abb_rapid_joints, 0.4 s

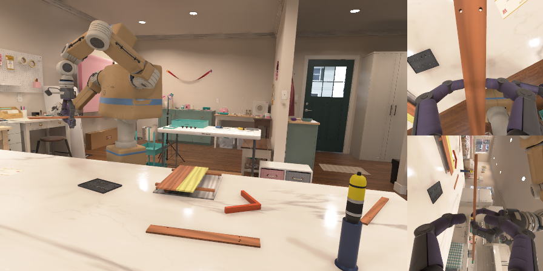R joints 33 30 -55 110 -31 13 43, 311 58 260, 0 100 0, 0 0 100, 30, tips 0 -24 130, 0 23 130. L joints 124 10 -114 106 -64 26 -85, 357 118 248, -1 0 -100, -1 -100 0, 29, tips 0 23 129, 0 -23 130. Torso joints 513. Base. Camera 740 1362 378, -71 -68 -16, -70 72 4
T_ROB_R: MoveAbsJ [32.9,29.6,-54.5,109.9,-31.2,13.2,43.2], vmax, fine, tool0;
T_ROB_R: g_MoveTo 30.1;
T_ROB_R: Set_thumb [0.0,-23.7,130.4];
T_ROB_R: Set_index [0.0,23.0,130.4];
T_ROB_L: MoveAbsJ [123.6,9.8,-113.9,105.7,-64.0,26.4,-85.2], vmax, fine, tool0;
T_ROB_L: g_MoveTo 29.3;
T_ROB_L: Set_thumb [0.0,22.9,129.3];
T_ROB_L: Set_index [0.0,-22.9,129.8];
Set_torso [512.6];
Set_base [0.0,0.0,0.0];

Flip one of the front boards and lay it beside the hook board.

T_ROB_R: MoveAbsJ [32.1,32.8,-53.3,111.4,-31.4,15.2,43.8], vmax, fine, tool0;
T_ROB_R: g_MoveTo 30.2;
T_ROB_R: Set_thumb [0.0,-23.6,130.4];
T_ROB_R: Set_index [0.0,23.9,130.4];
T_ROB_L: g_MoveTo 14.7;
T_ROB_L: Set_thumb [0.0,10.7,123.7];
T_ROB_L: Set_index [0.0,-3.8,121.2];
